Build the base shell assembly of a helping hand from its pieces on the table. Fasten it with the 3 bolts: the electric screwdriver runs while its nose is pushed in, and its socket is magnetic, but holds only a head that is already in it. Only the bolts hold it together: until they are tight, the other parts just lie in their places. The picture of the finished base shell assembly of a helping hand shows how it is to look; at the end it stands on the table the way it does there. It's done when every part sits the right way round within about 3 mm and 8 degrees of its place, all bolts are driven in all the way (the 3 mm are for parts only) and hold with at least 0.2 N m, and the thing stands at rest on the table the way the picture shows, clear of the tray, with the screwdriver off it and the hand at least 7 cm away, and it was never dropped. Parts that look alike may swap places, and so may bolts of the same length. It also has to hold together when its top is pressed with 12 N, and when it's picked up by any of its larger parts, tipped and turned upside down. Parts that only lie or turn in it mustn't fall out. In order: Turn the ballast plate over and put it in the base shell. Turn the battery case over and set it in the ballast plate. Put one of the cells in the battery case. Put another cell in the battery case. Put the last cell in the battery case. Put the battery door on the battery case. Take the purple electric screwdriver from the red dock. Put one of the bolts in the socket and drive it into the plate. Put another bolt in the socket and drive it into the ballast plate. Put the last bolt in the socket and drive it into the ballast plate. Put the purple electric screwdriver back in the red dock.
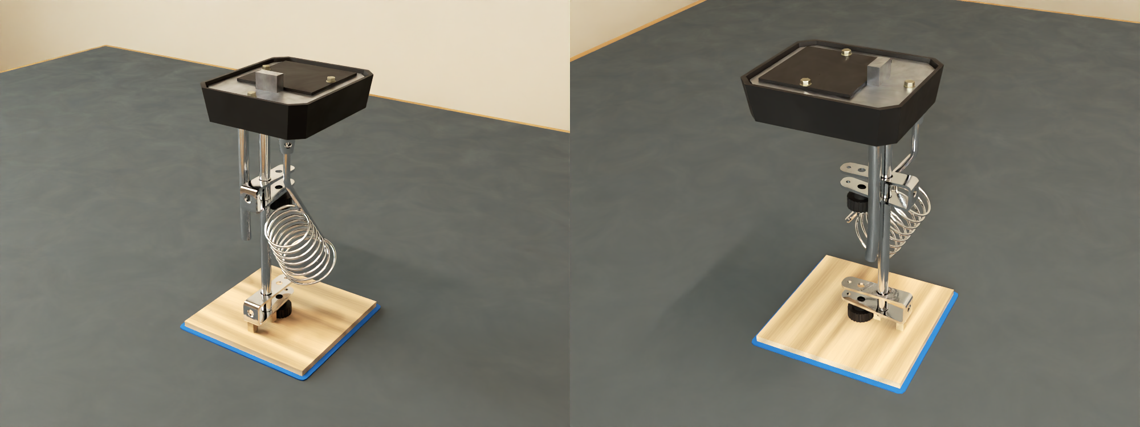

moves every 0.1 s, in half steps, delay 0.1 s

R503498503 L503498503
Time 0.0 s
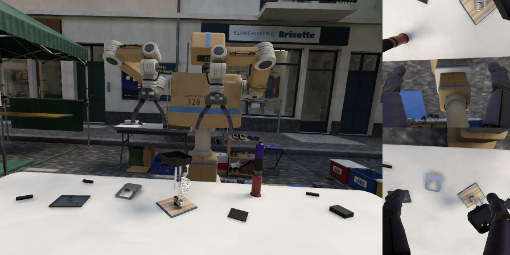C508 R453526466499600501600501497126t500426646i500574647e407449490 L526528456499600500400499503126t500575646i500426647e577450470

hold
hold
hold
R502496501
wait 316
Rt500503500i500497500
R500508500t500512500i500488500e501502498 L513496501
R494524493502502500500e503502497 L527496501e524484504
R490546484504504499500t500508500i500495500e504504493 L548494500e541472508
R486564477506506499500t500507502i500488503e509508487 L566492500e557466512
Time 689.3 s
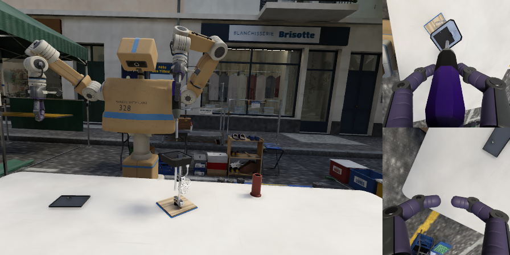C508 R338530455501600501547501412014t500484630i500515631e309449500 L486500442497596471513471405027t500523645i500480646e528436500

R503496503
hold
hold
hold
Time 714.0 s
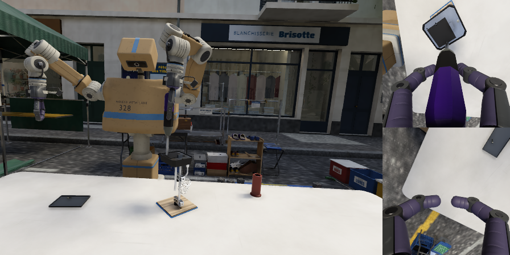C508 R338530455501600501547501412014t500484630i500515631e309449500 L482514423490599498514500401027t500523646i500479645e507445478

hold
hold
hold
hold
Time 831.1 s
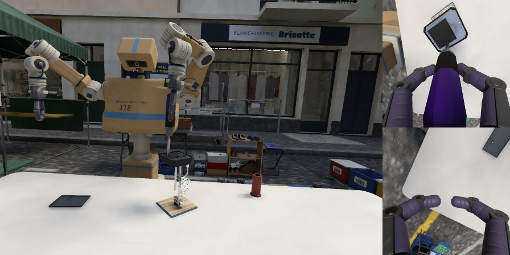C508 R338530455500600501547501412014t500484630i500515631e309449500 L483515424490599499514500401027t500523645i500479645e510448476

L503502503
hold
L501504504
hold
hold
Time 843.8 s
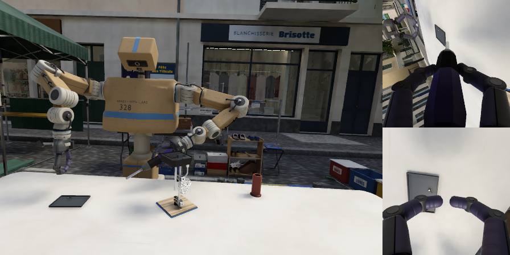C508 R375581435499600500476500597009t500487630i500512631e340478466 L465571459420544458544589508027t500523645i500480646e563506506

R528536487498434499500 L495534514509490518500
R526536487498436499500e537538491 L496514509504494509500
R526536487498436500500 Le496506493
R524534488498442500500e536538495
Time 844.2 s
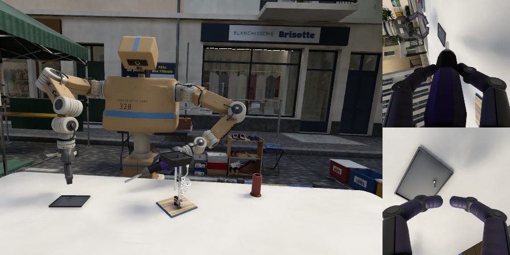C508 R382589431500600499433500574009t500487630i500512631e348486464 L464577461418536456532593516027t500523645i500480646e560513505

R520528491500450500500 Le501506498
R515514492500464498500e522524498
R507510496498476499500
R500508502
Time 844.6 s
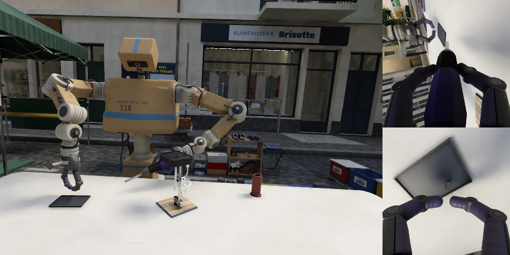C508 R386595429500600500412500548009t500487630i500512631e355492463 L464577461418536456533593516027t500523646i500480646e561514505

hold
R499498502500500500500
hold
hold
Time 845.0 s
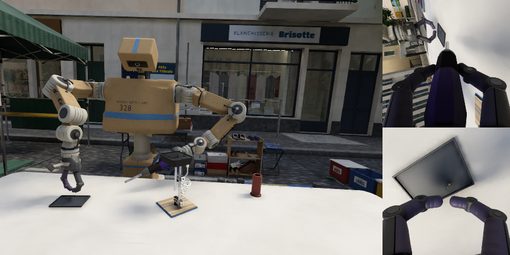C508 R386596429500600499411500545009t500487630i500512631e355493463 L464577461418536456533593516027t500523645i500480646e560514505

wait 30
R499498502500498500500
R496504499500494502500
R493510498501490504500
R493514496501488504500e521524501
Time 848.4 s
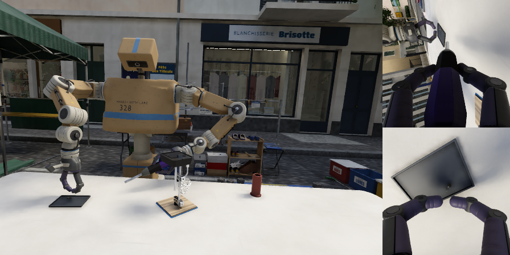C508 R386597428499600500410499543009t500487630i500512631e356494463 L464577461418536456533593516027t500523645i500480646e560514505

R493516498501488504500
R494514500501492504500
R496510501
Re504516501
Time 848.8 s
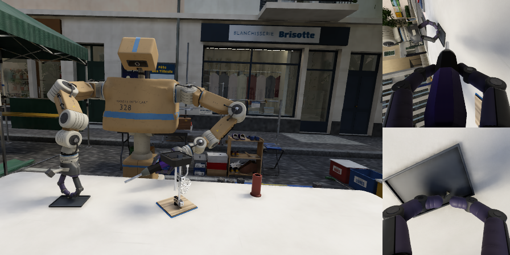C508 R385600428496600501407496536009t500487630i500512631e360498463 L464577461418536456533593516027t500523645i500480646e560514504

hold
R496498501
hold
hold
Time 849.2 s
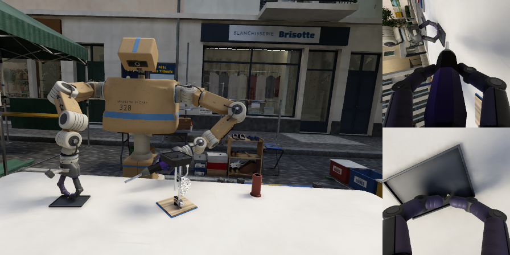C508 R385601427496600501407496536009t500487630i500512631e360500463 L464577461418536456533593516027t500523645i500480646e560514505

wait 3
R497500505
hold
R499502502
R499502502
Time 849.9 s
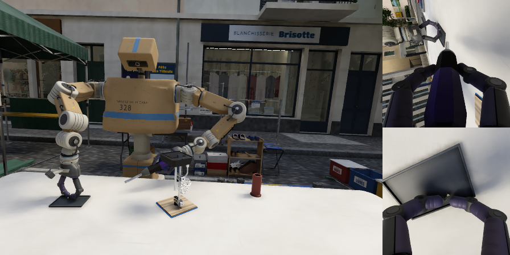C508 R385601428496600501407496536009t500487630i500512631e360500463 L464577461418536456533593516027t500523645i500480646e560514505

R499502504
R497502503
R497502503
R499502502
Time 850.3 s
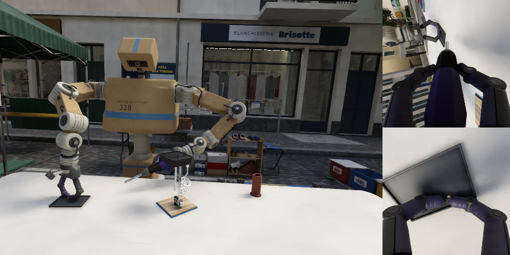C508 R385602427496600501407496536009t500487630i500512631e360501463 L464577461418536456533593516027t500523645i500480646e560514505

R499496502
Rt500499501
hold
hold
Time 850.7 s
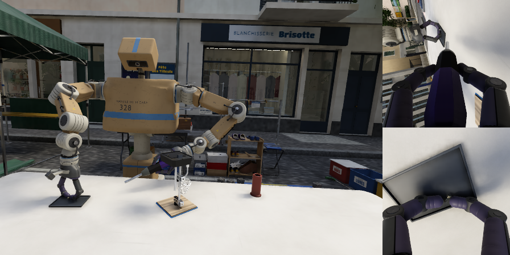C508 R385602427496600500407496536009t500487630i500512631e360501463 L464577461418536456533593516027t500523645i500480646e560514505

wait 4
R499498504
R499500504
R497502503t500501499i500498499
R497504503t500503499i500495498
R497504503500500502500t500504499i500494497
hold
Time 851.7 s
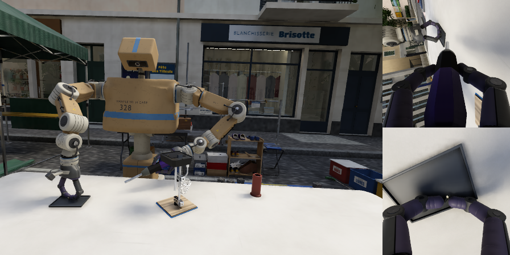C508 R385603427496600501407496536002t500490628i500509629e361501464 L464577461418536456533593516027t500523645i500480646e560514505

Ri500497498
Rt500498503i500503503
Rt500501503i500498503
Rt500502503
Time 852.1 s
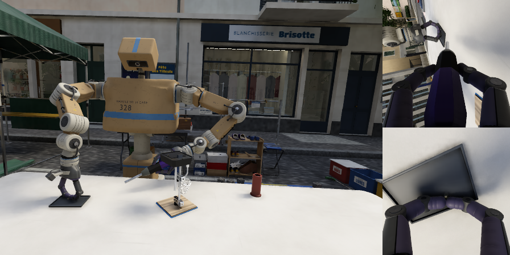C508 R385603427496600501407496536000t500491628i500508629e361502464 L464577461418536456533593516027t500523645i500480646e560514505

Ri500497501
Rt500499501i500499500
Rt500500499i500496497
Rt500501499
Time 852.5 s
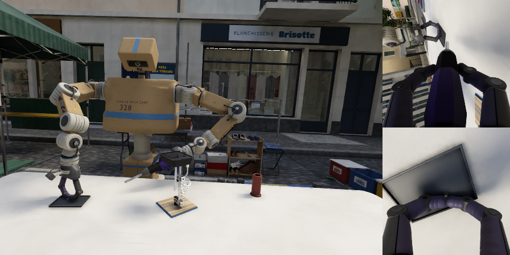C508 R385603427496600501407496536000t500492629i500507630e361501464 L464577461418536456533593516027t500523645i500480646e560514504

Ri500496498
Rt500502500i500495498
R497502505
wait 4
Rt500504498i500493496
Rt500506498i500491495
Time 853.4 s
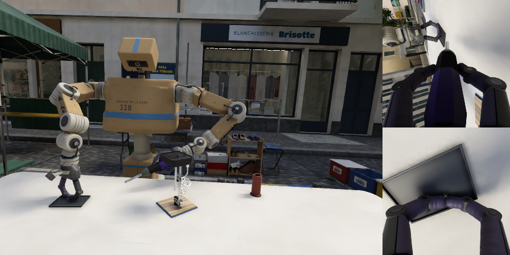C508 R385603427496600501407496536000t500492628i500506629e361501464 L464577461418536456533593516027t500523645i500480646e560514504

Ri500490495
hold
R497500505
R497498505t500505497
R497498505i500490494
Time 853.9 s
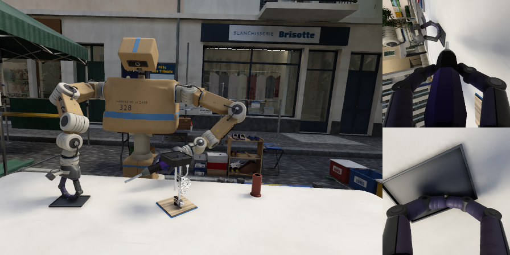C508 R385603427496600501407496536000t500493629i500506630e361501464 L464577461418536456533593516027t500523645i500480646e560514504

R497496505
R497492503
R497488503
R499484502
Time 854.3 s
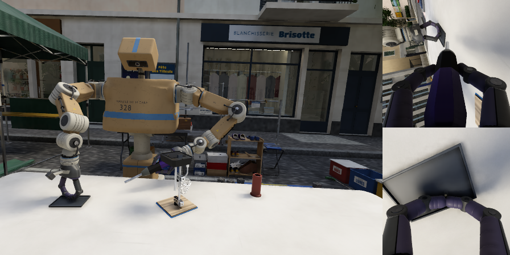C508 R385602427495600501407495536000t500492629i500506630e361501464 L464577461418536456533593516027t500523645i500480646e560514505

R499480504
R499480504
hold
hold
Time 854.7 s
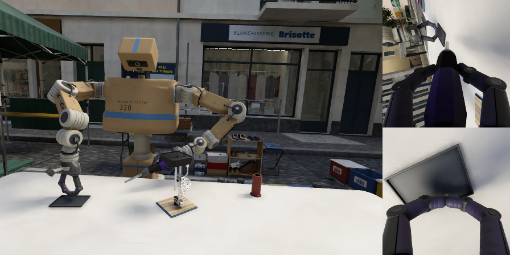C508 R385599428496600501407496536000t500492629i500506630e359498463 L464577461418536456533593516027t500523645i500480646e560514505

hold
hold
hold
hold
hold
hold
hold
hold
Rt500506496
hold
hold
hold
hold
hold
hold
hold
hold
hold
hold
hold
Ri500491495
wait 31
R499492502 L490496502
R499486502500504500500 L480494503
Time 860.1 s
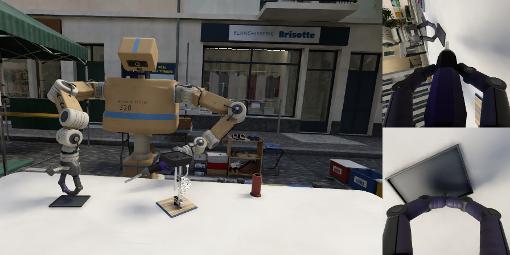C508 R385599428495600501407495536000t500492629i500506630e360498463 L464577461418536456533593516027t500523645i500480646e560514505

R499482504500512498500 L464492503
R501480504498522499500 L445490504
R501484504498532500500 L435492502
R502490508498540500500 L432492501
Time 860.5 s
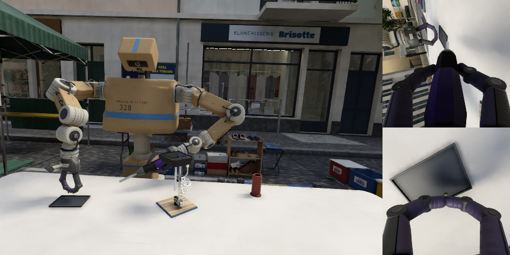C508 R385596428496600500410496544000t500492629i500506630e358496463 L457577461418536456533593516027t500523645i500480646e557517501

R504494507498544500500 L445492502
R504494507498546500500 L462492504
R506494509498548500500 L476492504
R504496509498548500500
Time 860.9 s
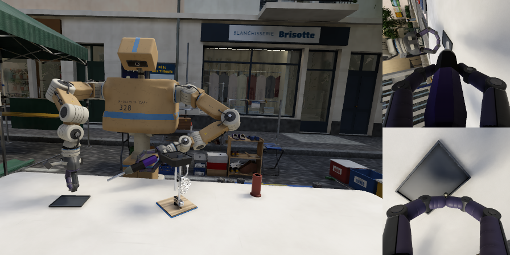C508 R386594428496600500429497571000t500492629i500506630e357497463 L445576461418536456533593516027t500523645i500480646e551523495

R502496508498548500500i500492495
R503496505496548499500
R504496507498548499500
R504496509498548500500e504500501
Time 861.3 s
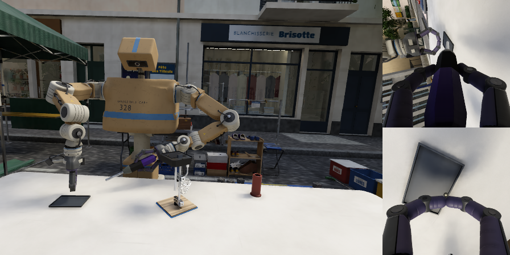C508 R387594429496600500459498591000t500492629i500506630e356499463 L444576461418536456533593516027t500523646i500480646e550524494

R504496507498546500500 Le496494491
R504494507498546500500
R504496507498548500500e504502501
R504496507498546499500
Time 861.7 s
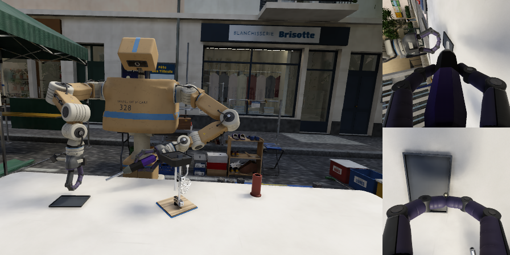C508 R389593430495600500495500600000t500492629i500506630e356499463 L444576461418536456533593516027t500523645i500480646e550523493

R504494507498546499500e504498499
R504496509498548500500
R506496509498548500500e508498500
R506496507498548499500
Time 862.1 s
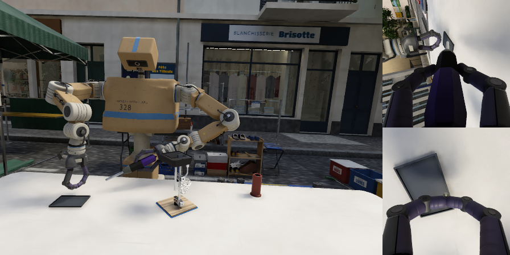C508 R390593431496600500531501595000t500492629i500506630e356499463 L444576461418536456533593516027t500523645i500480646e550523493

R503494505500548498500e506494499
R502496508500546500500
R504496507498546500500
R504496507498546499500e504500499
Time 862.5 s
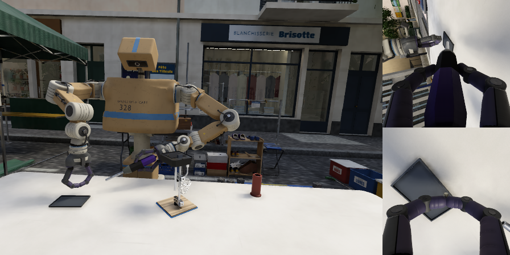C508 R391593432496600501563502578000t500492629i500506630e357498463 L444576461418536456533593516027t500523645i500480646e550523493

R504496507500548498500
R504496507500548500500
R502498508498548500500e504500499
R504496507498548499500t500506495
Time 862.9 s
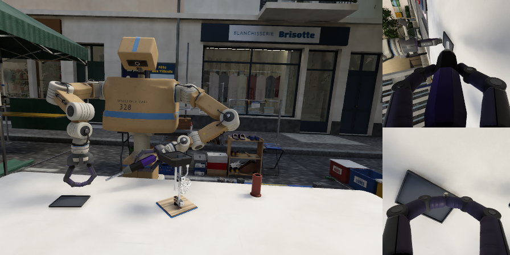C508 R392592434496600501586502550000t500492629i500506630e357499463 L444576461418536456533593516027t500523646i500480646e549523493

R504494507500548498500e504498499
R504494507500548500500e508492500
R504496507498548500500i500492496
R504496507498548500500
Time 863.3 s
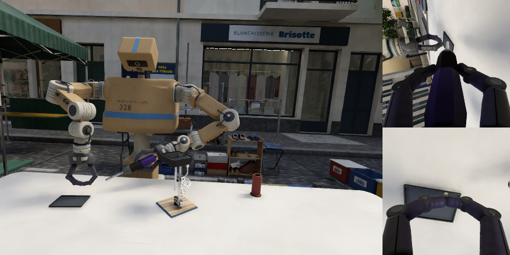C508 R393592435497600501599503516000t500492629i500506630e357498463 L444576461418536456533593516027t500523645i500480646e550523493

R504494507500548498500e504498501
R504496507500546498500
R504496507500546498500e506500500
R504498509500548500500 Le501504498
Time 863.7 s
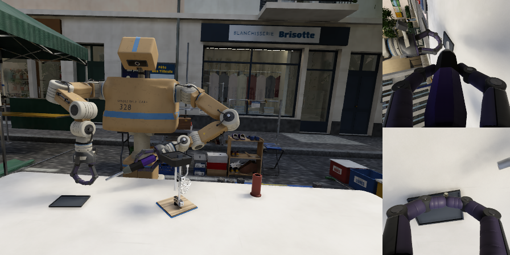C508 R395592436498600502597502476000t500492629i500506630e357498463 L444576461418536456533593516027t500523646i500480646e549523493

R506494507498548500500e506496499
R503496505500548498500
R504494507500546498500
R502496510501544498500e502496500
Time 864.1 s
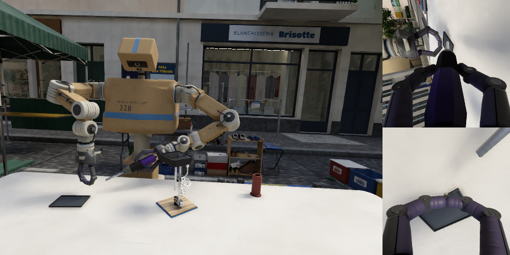C508 R396591437499600502584502446000t500492629i500506630e357498463 L444576461418536456533593516027t500523646i500480646e550523493

R507496511504538493500
R509496512509528487500
R512498514512518481500
R515498517516508473500
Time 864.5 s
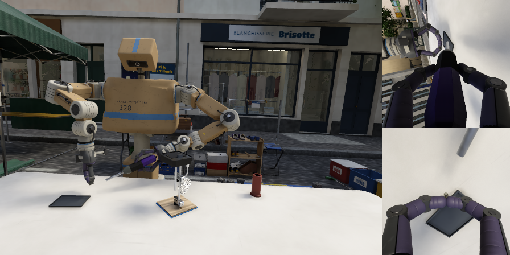C508 R398591439505600505566501425000t500492629i500506630e355498463 L444576461418536456533593516027t500523646i500480646e550523493

R515498517515502471500
R514496515513500472500
R512498514512500476500
R509498510508500483500
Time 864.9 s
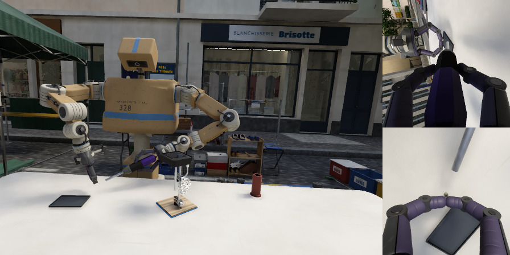C508 R403591442525596516563496422000t500492629i500506630e347502464 L444576461418536456533593516027t500523646i500480646e550523493

R504498507506500490500
hold
hold
hold
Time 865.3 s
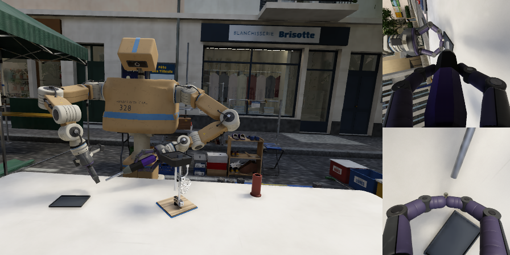C508 R404591443532593520562495422000t500492629i500506630e345504465 L444576461418536456533593516027t500523646i500480646e550523493

hold
hold
hold
hold
hold
hold
hold
hold
hold
hold
hold
hold
hold
hold
hold
hold
hold
hold
hold
hold
hold
hold
Rt500507495
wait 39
R499498504
R503500505
R510502506
R512504507i500493497
R512504507
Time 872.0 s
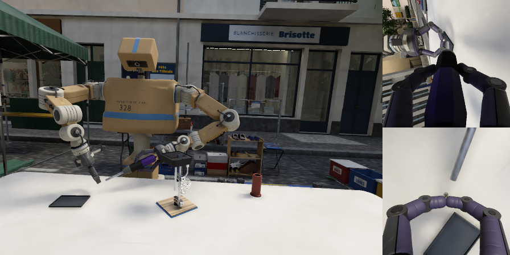C508 R406591444532593520563495422000t500493629i500506630e346505464 L444576461418536456533593516027t500523646i500480646e550523493

R512502505
R510502506
R508500506
R503496505
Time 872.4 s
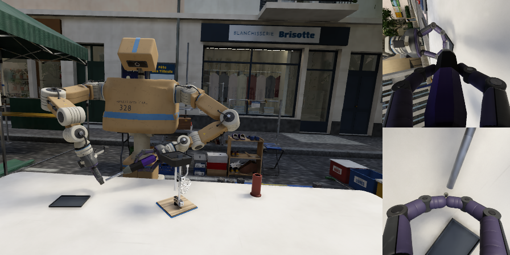C508 R408593445532593520563495422000t500493629i500506630e348506464 L444576461418536456533593516027t500523646i500480646e550523493

R500494502
R499494502
hold
hold
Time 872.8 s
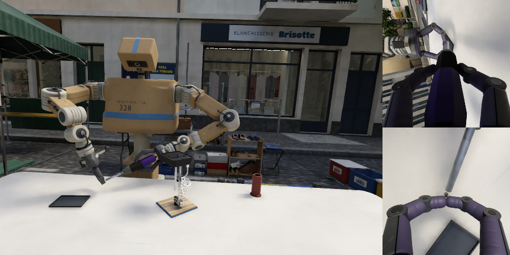C508 R409592445532593520563495422000t500493629i500506630e349506464 L444576461418536456533593516027t500523646i500480646e550523493

hold
hold
hold
hold
hold
hold
hold
hold
Rt500507494
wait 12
R500496502
hold
R501496504
R501496504
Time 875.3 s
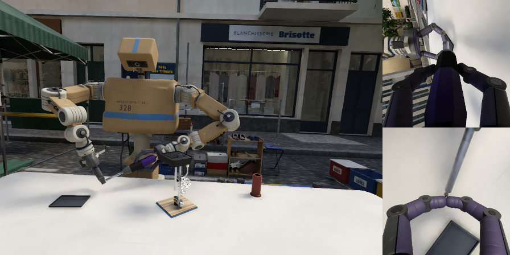C508 R409592445532593520562495422000t500493629i500506630e349505464 L444576461418536456533593516027t500523646i500480646e550523493

R501496504
R501496504
R501496506
hold
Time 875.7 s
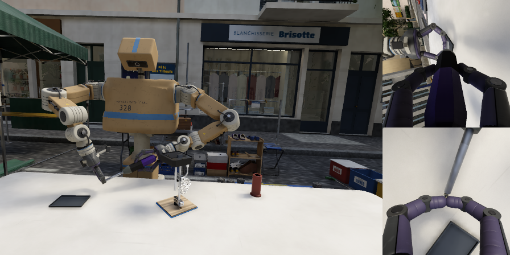C508 R410592445532593520562495422000t500493629i500506630e349505464 L444576461418536456533593516027t500523646i500480646e550523493

R501496504
hold
R499494502 L499496502
R499496502
hold
